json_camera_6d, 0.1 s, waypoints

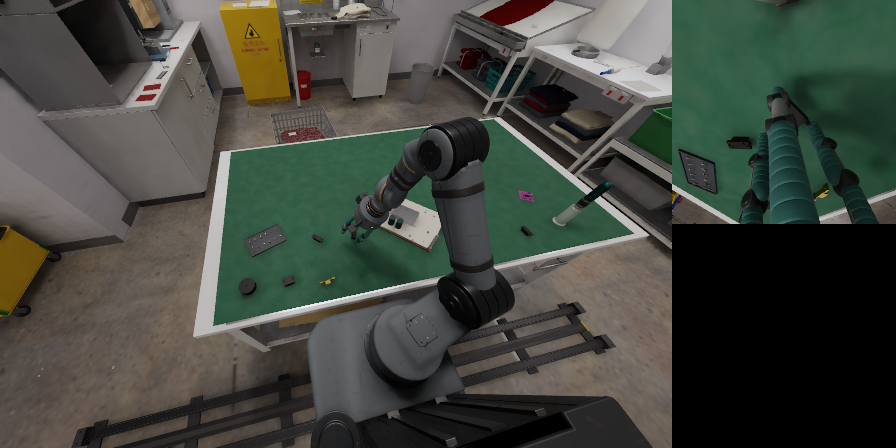R 64 34 870, -30 41 86, 95 19 24, 56. Base. Camera 772, 0 -60 -80
{"arm": {"position": [0.064, 0.034, 0.870], "rotation": [0.068, -0.890, 0.450, 0.952, 0.193, 0.239], "gripper": 0.056}, "base": [0.000, 0.000, 0.000]}

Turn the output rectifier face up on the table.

{"arm": {"position": [0.068, 0.033, 0.866], "rotation": [0.406, -0.792, 0.455, 0.715, 0.586, 0.382], "gripper": 0.048}, "base": [0.000, 0.000, 0.000]}
